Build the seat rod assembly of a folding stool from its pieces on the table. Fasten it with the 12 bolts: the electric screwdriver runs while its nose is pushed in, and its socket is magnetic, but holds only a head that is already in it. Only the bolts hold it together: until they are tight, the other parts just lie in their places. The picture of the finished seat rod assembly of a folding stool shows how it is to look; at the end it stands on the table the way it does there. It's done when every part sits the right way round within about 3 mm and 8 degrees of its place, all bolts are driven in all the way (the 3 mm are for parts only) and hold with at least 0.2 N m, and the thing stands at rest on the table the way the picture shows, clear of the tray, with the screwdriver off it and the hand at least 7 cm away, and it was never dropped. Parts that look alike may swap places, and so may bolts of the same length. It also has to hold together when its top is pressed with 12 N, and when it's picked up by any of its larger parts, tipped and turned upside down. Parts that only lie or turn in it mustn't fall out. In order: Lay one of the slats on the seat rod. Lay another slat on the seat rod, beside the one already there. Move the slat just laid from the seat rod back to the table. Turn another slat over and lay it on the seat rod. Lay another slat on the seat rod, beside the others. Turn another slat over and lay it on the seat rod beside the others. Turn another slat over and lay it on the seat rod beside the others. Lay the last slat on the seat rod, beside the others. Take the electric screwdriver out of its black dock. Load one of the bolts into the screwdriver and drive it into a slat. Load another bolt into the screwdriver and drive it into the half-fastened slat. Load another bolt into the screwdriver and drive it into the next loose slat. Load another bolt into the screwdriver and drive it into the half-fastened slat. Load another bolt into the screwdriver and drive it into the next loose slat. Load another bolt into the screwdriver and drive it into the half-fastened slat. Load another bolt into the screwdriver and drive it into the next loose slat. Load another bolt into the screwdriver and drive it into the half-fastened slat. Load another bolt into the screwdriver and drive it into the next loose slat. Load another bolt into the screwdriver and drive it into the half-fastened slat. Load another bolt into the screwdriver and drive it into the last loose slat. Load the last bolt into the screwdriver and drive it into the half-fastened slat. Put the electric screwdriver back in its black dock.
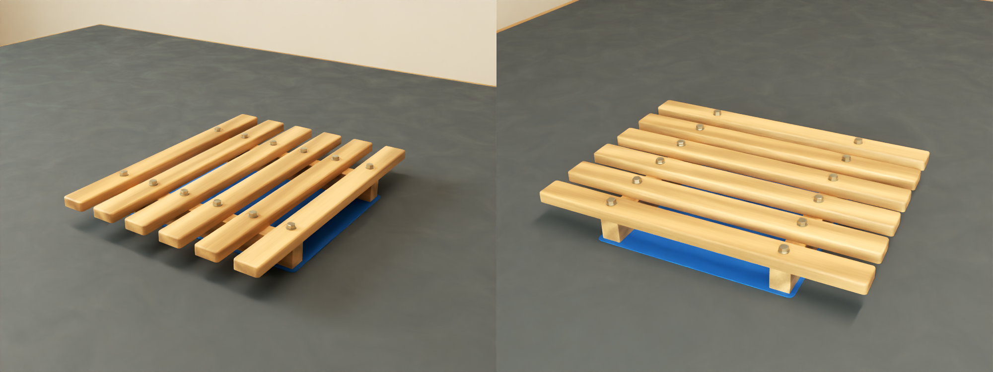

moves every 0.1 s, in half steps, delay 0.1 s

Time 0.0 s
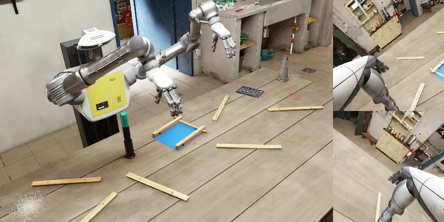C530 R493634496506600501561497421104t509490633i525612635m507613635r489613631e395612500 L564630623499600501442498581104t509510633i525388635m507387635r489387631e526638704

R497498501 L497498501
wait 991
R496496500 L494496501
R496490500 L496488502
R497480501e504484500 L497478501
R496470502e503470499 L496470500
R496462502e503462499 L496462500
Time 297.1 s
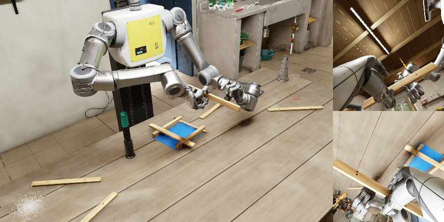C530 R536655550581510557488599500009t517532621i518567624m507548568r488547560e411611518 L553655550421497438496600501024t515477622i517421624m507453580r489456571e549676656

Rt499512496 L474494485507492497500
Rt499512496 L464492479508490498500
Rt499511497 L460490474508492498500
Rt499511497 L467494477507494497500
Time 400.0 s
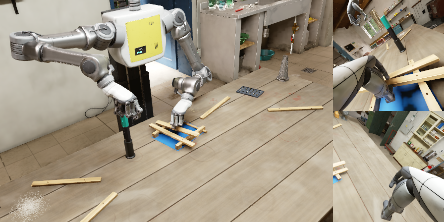C530 R455641490505600504589497454026t515522622i517580624m507547580r490543572e352579539 L500705562488597481550523584007t517466622i518433624m507452574r489455565e542684676

L498518503t500496499i501504498
L501520503t500497499i501504499
L502512504t500498500m500500499
L501494503t500497500r500500499
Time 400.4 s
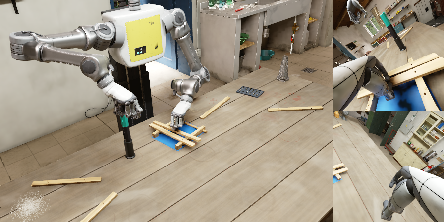C530 R455641490505600504589497454026t515522622i517580624m507547580r490543572e352579539 L500707563488597481547523585000t518461620i520439621m507452574r489455565e539686677

Lt500497500i500503499m500500498
Lt500496499i500504499m500500498r500500498
Lt500495499i501504499m500500498r500499498
Lt500495499i501504499m500499498
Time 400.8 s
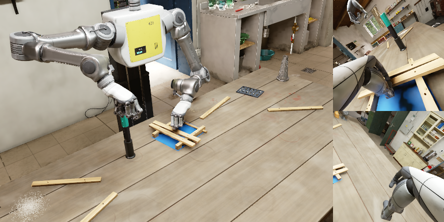C530 R455641490505600504589497454026t515522622i517580624m507547580r490543572e352579539 L500707562488597481547522585000t518458620i520442621m507453572r489455564e539686677

Lt500495499i501505499m500499498r500499498
Lt500494498i501506498m500499498
Lt500494499m500500498
Lt500493498i501506497r500499499
Lt500493498m500500499
Lt500493497i500507497
Lt500493497
Lt500493498i501507497
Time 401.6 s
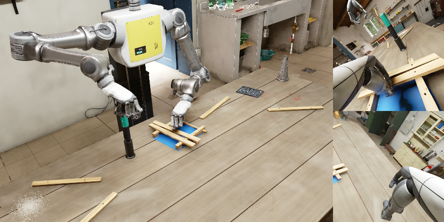C530 R455641490505600504589497454026t515522622i517580624m507547580r490543572e352579539 L500707563488597481547522585000t519455621i520444622m507451568r489453561e539686677

Lt500493498
Lt500493498
Lt500492497i501508497
Lt500492497
Lt500492497
Lt501491497i502509496
Lt501491497
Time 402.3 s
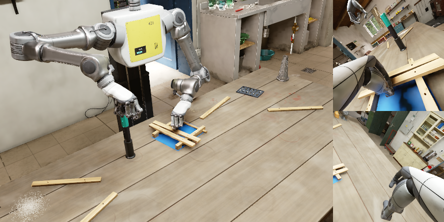C530 R455641490505600504589497454026t515522622i517580624m507547580r490543572e352579539 L500707563488597481547522585000t519455621i520444623m507452568r489453561e539686677

Lt501491496
Lt501490496i501509495
Lt501490496
Lt501490496
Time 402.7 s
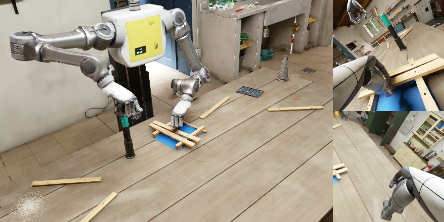C530 R455641490505600504589497454026t515522622i517580624m507547580r490543572e352579539 L500707563488597481547522585000t519455622i521444623m507451568r489453561e539686677

Lt501490496
Lt501490496
Lt501490496
Lt501490496
Lt501490496
Lt501490496
Lt501490496
Lt501490496
Lt501490496
Lt501490496
Lt501490496
Lt501490496
Lt501490496
Lt501490496
Lt501490496
Lt501490496
Lt501490496
Lt501490496
Lt501490496
Lt501490496
Lt501490496
Lt501490496
Lt501490496
Lt501490496
Lt501490496
Lt501490496
Lt501490496
Lt501490496
Lt501490496
Lt501490496
Lt501490496
Lt501490496
Lt501490496
Lt501490496
Lt501490496
Lt501490496
Lt501490496
Lt501490496
Lt501490496
Lt501490496
Lt501490496
Lt501490496
Lt501490496
Lt501490496
Lt501490496
Lt501490496
Lt501490496
Lt501490496
Lt501490496
Lt501490496
Lt501490496
Lt501490496
Lt501490496
Lt501490496
Lt501490496
Lt501490496
Lt501490496
Lt501490496
Lt501490496
Lt501490496
Lt501490496
Lt501490496
Lt501490496
Lt501490496
Lt501490496
Lt501490496
Lt501490496
Lt501490496
Lt501490496
Lt501490496
Lt501490496
Lt501490496
Lt501490496
Lt501490496
Lt501490496
Lt501490496
Lt501490496
Lt501490496
Lt501490496
Lt501490496
Lt501490496
Lt501490496
Lt501490496
Lt501490496
Lt501490496
Lt501490496
Lt501490496
Lt501490496
Lt501490496
Lt501490496
Lt501490496
Lt501490496
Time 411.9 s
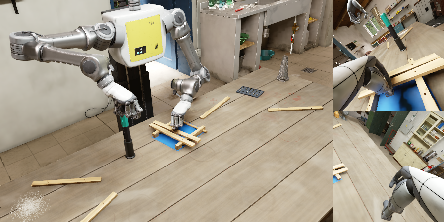C530 R455641490505600504589497454026t515522622i517580624m507547580r490543572e352579539 L500707563488597481547522585000t519455622i520444623m507451568r489453561e539686677

Lt501490496
Lt501490496
Lt501490496
Lt501490496
Lt501490496
Lt501490496
Lt501490496
Lt501490496
Lt501490496
Lt501490496
Lt501490496
Lt501490496
Lt501490496
Lt501490496
Lt501490496
Lt501490496
Lt501490496
Lt501490496
Lt501490496
Lt501490496
Lt501490496
Lt501490496
Lt501490496
Lt501490496
Lt501490496
Lt501490496
Lt501490496
Lt501490496
Lt501490496
Lt501490496
Lt501490496
Lt501490496
Lt501490496
Lt501490496
Lt501490496
Lt501490496
Lt501490496
Lt501490496
Lt501490496
Lt501490496
Lt501490496
Lt501490496
Lt501490496
Lt501490496
Lt501490496
Lt501490496
Lt501490496
Lt501490496
Lt501490496
Lt501490496
Lt501490496
Lt501490496
Lt501490496
Lt501490496
Lt501490496
Lt501490496
Lt501490496
Lt501490496
Lt501490496
Lt501490496
Lt501490496
Lt501490496
Lt501490496
Lt501490496
Lt501490496
Lt501490496
Lt501490496
Lt501490496
L501496503t501490496
L501492503t501490496
L499490502t501490496
L499490502t501490496
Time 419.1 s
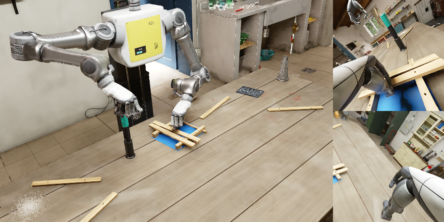C530 R455641490505600504589497454026t515522622i517580624m507547580r490543572e352579539 L500706563488597481547522585000t519455622i520444623m507451568r489453561e539685677

Lt501490496
L501496503t501490496
Lt501490496
Lt501490496
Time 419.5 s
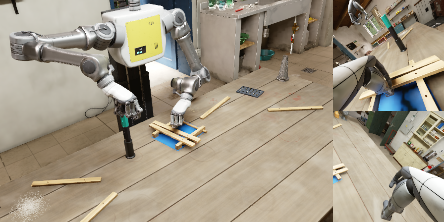C530 R455641490505600504589497454026t515522622i517580624m507547580r490543572e352579539 L500705563488597481547523585000t519455622i520444623m507451568r489453561e540685676

Lt501490496
Lt501490496
Lt501490496
Lt501490496
Lt501490496
Lt501491496
Lt500498498i500502498m500501503r500502502
Lt498509500i498490500m500502508r500501505
Lt497516501i497483501m500502510r500503508
Li498484501m500500505r500501506
Lm500500502r500501505
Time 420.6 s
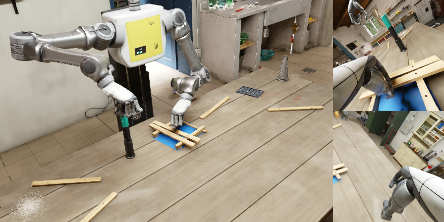C530 R455641490505600504589497454026t515522622i517580624m507547580r490543572e352579539 L500705563488597481547522585001t518462622i519436623m507454575r489455565e540685676

Lm500499503r500501504
hold
hold
hold
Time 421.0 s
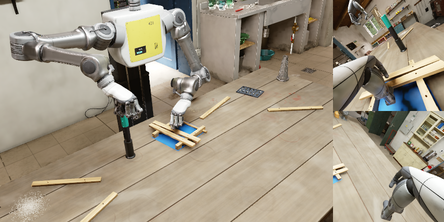C530 R455641490505600504589497454026t515522622i517580624m507547580r490543572e352579539 L500705563488597481547522585015t516471623i518427624m507453579r489457571e540685676

hold
L501502503500506500500
L499506502498510499500
L500508500498514499500
L498508499497516501500
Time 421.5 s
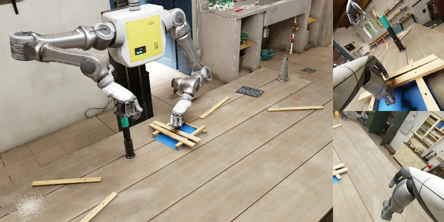C530 R455641490505600504589497454026t515522622i517580624m507547580r490543572e352579539 L500705563488597481550522584016t516471623i518427624m507453580r489457572e542684676

L497508501497516501500
L499508502497514501500
L501508503500508500500
L502508501
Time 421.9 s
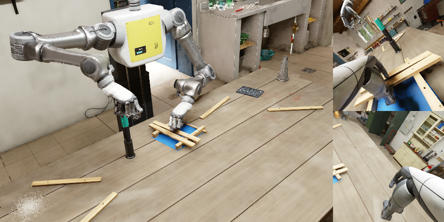C530 R455641490505600504589497454026t515522622i517580624m507547580r490543572e352579539 L499708562486597481560524576016t516471623i518427624m507453580r489457572e547682674

hold
hold
Lt500499499
Lt501495499i500504500
Lt501494500i500505500
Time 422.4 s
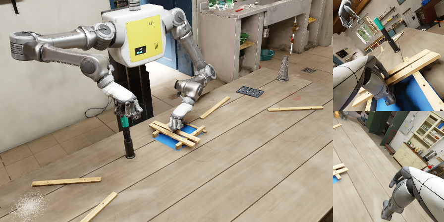C530 R455641490505600504589497454026t515522622i517580624m507547580r490543572e352579539 L499709562486597482561523576015t516471622i518427624m507453580r489457572e548681674

hold
Lt500496500
Lt500499499
Lt500495498i501506498m500500499r500499498
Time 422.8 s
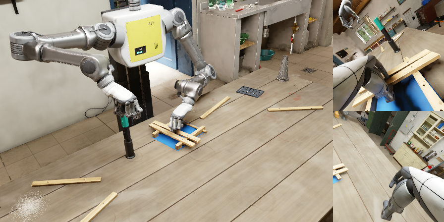C530 R455641490505600504589497454026t515522622i517580624m507547580r490543572e352579539 L499709562486597482561523576008t517466622i518430624m507453580r489457572e548681674

Lm500500497r500500497
Lt500496499m500500496r500500497
Lt500495499i501506498r500500497
Lt500495499i501507497m500500497r500500497
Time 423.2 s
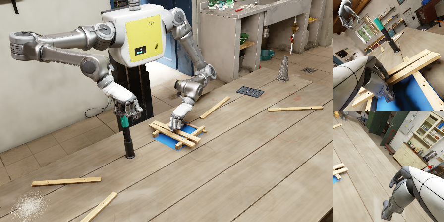C530 R455641490505600504589497454026t515522622i517580624m507547580r490543572e352579539 L499709562486597482561523576007t517465622i518431624m507453576r489457569e548681674

Lt500494499i501508497m500500497r500500497
Lt500493498m500500497r500499497
Lt501492498i502509496m500500497r500499497
Lt501491498i502510496m500500497
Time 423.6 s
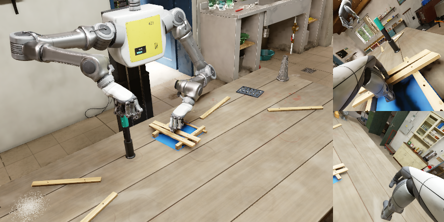C530 R455641490505600504589497454026t515522622i517580624m507547580r490543572e352579539 L499709562486597482561523576007t517465622i518431624m507453573r489456565e548681674

Lt500491497i502511495m500500497r500499498
Lt501490497i502512495m500499497r500499498
Lt501491497r500499498
Lt501491497m500499498r500499498
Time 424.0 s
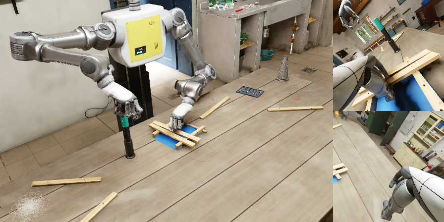C530 R455641490505600504589497454026t515522622i517580624m507547580r490543572e352579539 L499709562486597482561523576007t517464622i518431624m507452569r489455562e548681674

Lt501491497
Lt501491498r500499499
Lt501491498
Lt501491498
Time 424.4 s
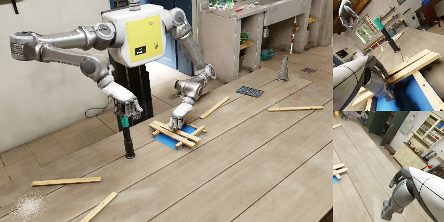C530 R455641490505600504589497454026t515522622i517580624m507547580r490543572e352579539 L499709562486597482561523576007t517464621i518431624m507451568r489454561e548681674

Lt501491497
Lt501491497
Lt501491497
Lt501491498
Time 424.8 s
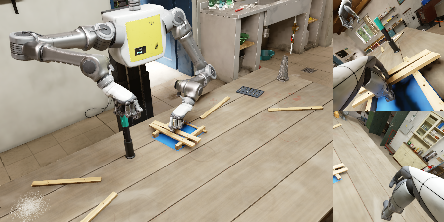C530 R455641490505600504589497454026t515522622i517580624m507547580r490543572e352579539 L499709562486597482561523576007t517464621i518431624m507451568r489453560e548681674

Lt501491498
Lt501491498
Lt501491498
Lt501491497
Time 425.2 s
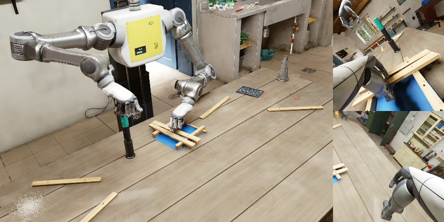C530 R455641490505600504589497454026t515522622i517580624m507547580r490543572e352579539 L499709562486597482561523576007t517464622i518431624m507451568r489453560e548681674

Lt501491497
Lt501491497
Lt501491498
Lt501491498
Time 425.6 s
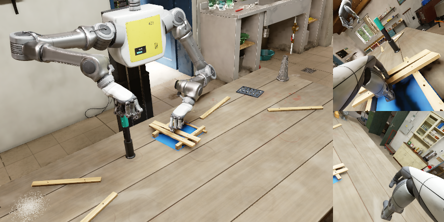C530 R455641490505600504589497454026t515522622i517580624m507547580r490543572e352579539 L499709562486597482561523576007t517464622i518431624m507451568r489453560e548681674

Lt501491498
Lt501491497
Lt501491497
Lt501491497
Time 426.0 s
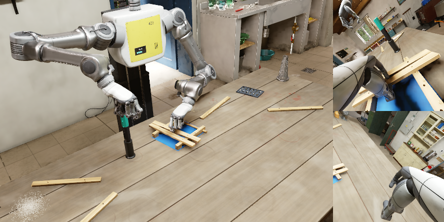C530 R455641490505600504589497454026t515522622i517580624m507547580r490543572e352579539 L499709562486597482561523576007t517464622i518431624m507451568r489453560e548681674

Lt501491498
Lt501491498
Lt501491498
Lt501491497
